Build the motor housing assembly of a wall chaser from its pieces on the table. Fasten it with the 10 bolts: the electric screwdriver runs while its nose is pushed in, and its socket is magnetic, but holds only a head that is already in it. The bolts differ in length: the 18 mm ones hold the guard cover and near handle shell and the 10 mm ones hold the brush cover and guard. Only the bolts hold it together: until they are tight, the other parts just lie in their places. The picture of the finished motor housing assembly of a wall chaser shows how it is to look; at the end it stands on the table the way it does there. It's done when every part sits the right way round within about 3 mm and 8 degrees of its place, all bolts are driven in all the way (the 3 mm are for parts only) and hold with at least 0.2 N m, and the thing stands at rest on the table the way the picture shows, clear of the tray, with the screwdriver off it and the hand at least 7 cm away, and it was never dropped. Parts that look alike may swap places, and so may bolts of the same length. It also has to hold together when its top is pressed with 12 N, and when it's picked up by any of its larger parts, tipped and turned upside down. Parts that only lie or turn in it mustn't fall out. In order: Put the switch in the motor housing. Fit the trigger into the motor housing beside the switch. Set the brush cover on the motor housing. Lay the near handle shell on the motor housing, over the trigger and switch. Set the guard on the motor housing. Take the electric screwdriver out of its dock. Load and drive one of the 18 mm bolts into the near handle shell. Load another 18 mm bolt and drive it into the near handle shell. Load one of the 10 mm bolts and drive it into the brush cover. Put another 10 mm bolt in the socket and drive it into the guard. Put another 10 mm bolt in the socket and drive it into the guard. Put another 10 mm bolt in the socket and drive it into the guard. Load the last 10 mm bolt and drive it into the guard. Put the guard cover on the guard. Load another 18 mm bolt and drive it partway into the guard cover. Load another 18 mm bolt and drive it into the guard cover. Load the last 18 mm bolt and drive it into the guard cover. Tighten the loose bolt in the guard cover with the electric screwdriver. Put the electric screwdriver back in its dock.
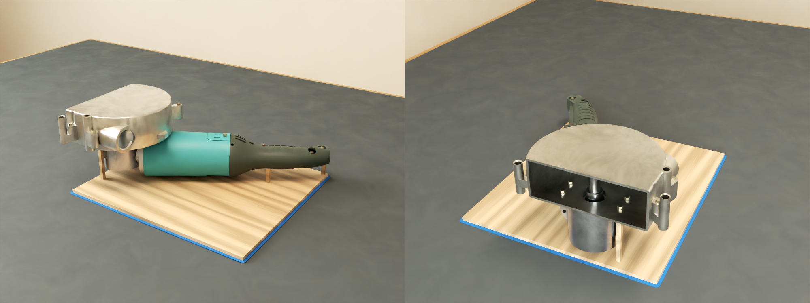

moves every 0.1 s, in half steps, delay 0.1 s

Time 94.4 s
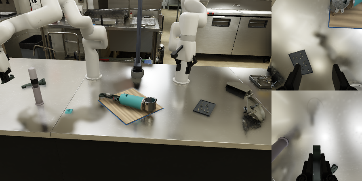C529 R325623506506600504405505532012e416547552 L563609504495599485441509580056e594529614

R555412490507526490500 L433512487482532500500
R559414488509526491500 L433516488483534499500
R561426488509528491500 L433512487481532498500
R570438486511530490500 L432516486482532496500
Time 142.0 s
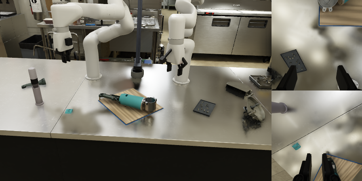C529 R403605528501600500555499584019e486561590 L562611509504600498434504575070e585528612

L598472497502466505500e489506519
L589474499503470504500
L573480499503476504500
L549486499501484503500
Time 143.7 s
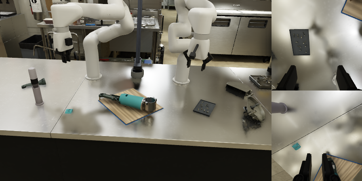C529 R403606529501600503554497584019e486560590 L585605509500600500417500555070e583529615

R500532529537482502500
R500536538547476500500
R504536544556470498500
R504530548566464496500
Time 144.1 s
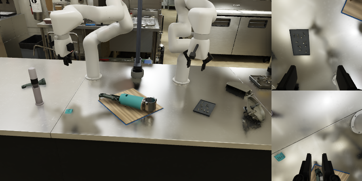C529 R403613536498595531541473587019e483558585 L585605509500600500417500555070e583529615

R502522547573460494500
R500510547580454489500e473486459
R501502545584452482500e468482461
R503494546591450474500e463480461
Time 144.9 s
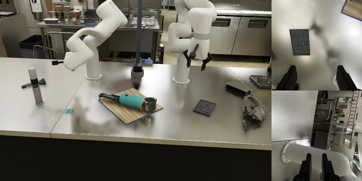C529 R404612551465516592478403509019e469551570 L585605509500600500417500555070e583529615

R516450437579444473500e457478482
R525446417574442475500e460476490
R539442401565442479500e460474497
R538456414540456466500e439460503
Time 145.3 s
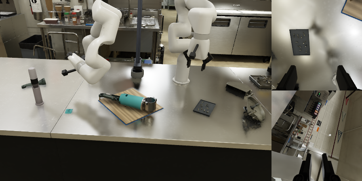C529 R408602537431481570469421447019e461545568 L585605509500600500417500555070e583529615

R513494453502488426500e395436522
R490514489466526394500e363422549
R498502495444540388500
R521470479431534397500 L500500500
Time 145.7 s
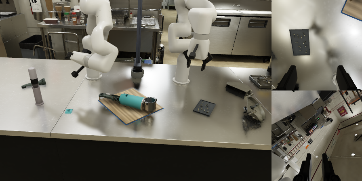C529 R410600529430526566433445450019e437532577 L585605509500600500417500555070e583529615

R527434466427528411500
R524406463426524426500e434476617
R525390465430518441500
R522380473433514455500e490496606
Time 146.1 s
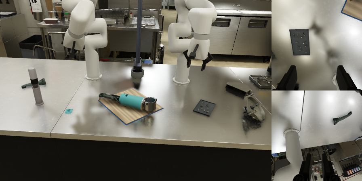C529 R415586522474586545403479485019e423526600 L585605509500600500417500555070e583529615

R518384480441510466500
R514400489452508475500e511506576
R513420495462506482500
R508446497474504490500e514506537
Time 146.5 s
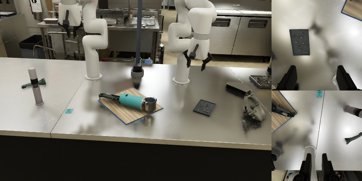C529 R419563518496600509400497496019e424527616 L585605509500600500417500555070e583529615

R503470499
R502494501496500498500
hold
hold
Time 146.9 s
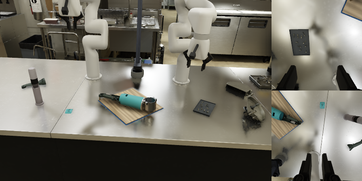C529 R420558519500600500400500497019e425527619 L585605509500600500417500555070e583529615

hold
hold
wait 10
R500508496
R498522490500500500540
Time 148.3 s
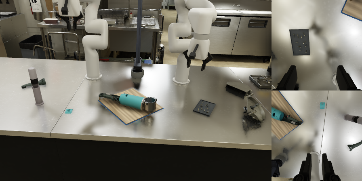C529 R420558518500600500400500497019e425527618 L585605509500600500417500555070e583529615

R494542484500500500540
R491558481500500500540
R490576473500500500540
R488588468500500500540
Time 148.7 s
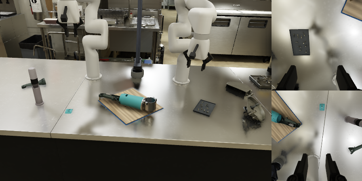C529 R418570514500600500400500497042e425527618 L585605509500600500417500555070e583529615

R488594468500500500540
R489592466498502499538
R490594464
R487594465
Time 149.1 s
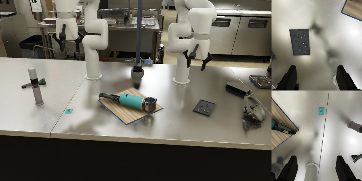C529 R416589507500600501400500498078e425526613 L585605509500600500417500555070e583529615

R489590466
R489592466
R489598466
R487596465
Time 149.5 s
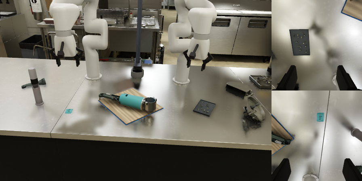C529 R414608500500600500400500498089e424526604 L585605509500600500417500555070e583529615

R487594465
R490590464
R492580470
R494568475
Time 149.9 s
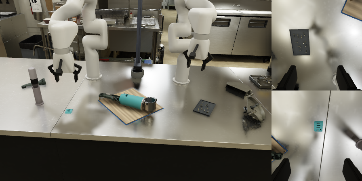C529 R411627493500600501400500498089e423527591 L585605509500600500417500555070e583529615

R496548480
R497530488
R499514493
hold
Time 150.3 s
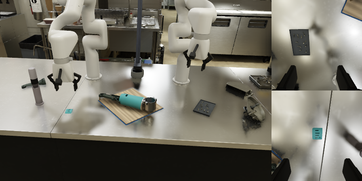C529 R410635490500600500400500498089e423528585 L585605509500600500417500555070e583529615

hold
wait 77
R500504500
R500514500
R499532497500500500475
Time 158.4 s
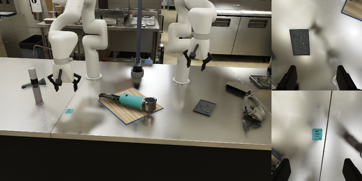C529 R411635490500600499400500498089e423528585 L585605509500600500417500555070e583529615

R500550496
R500564496
R498572495
R498568495
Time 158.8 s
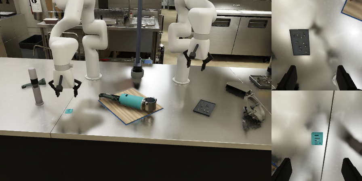C529 R410646489500600500400500498077e422531577 L585605509500600500417500555070e583529615

R499558497
R501542498
R500526500
R501512498
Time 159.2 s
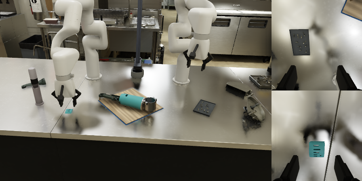C529 R410657488500600500400500498064e421533571 L585605509500600500417500555070e583529615

R500506500
hold
hold
hold
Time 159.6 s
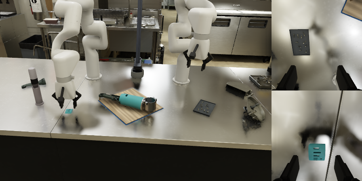C529 R410658488500600499400500498064e421533571 L585605509500600500417500555070e583529615

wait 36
R500502500
R500502500500500500478
R500504500
R500506500
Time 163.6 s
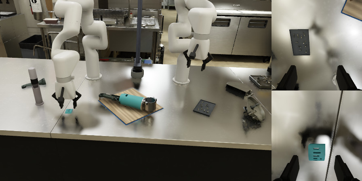C529 R410659488500600499400500498063e421533570 L585605509500600500417500555070e583529615

R500510500
R500510500
R501510498
R501510498
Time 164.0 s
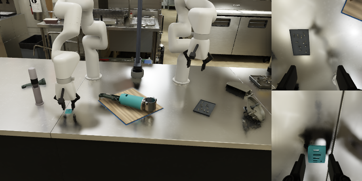C529 R410660488500600499400500498042e421534569 L585605509500600500417500555070e583529615

R502510501
R500506500
R500506500
hold
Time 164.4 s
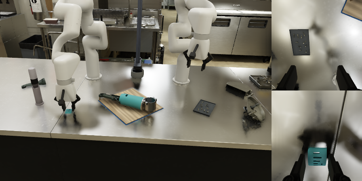C529 R410662488500600500400500498042e421535568 L585605509500600500417500555070e583529615

R500504500
hold
hold
hold
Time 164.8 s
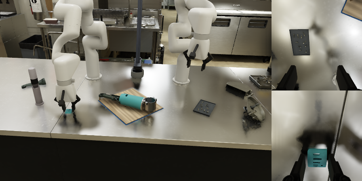C529 R410663488500600499400500498042e421535568 L585605509500600500417500555070e583529615

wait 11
R500500500500500500460
R500500500500500500460
R500500500500500500460
hold
R500500500500500500466
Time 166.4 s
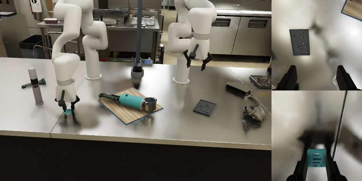C529 R410663488500600499400500498034e421535568 L585605509500600500417500555070e583529615

hold
hold
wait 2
R500498500
R499492502
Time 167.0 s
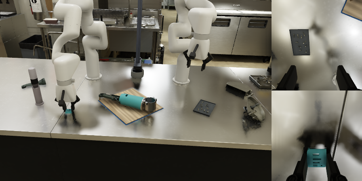C529 R410663488500600500400500498034e421535568 L585605509500600500417500555070e583529615

R500486500
R500480500
R500474500
R500468500
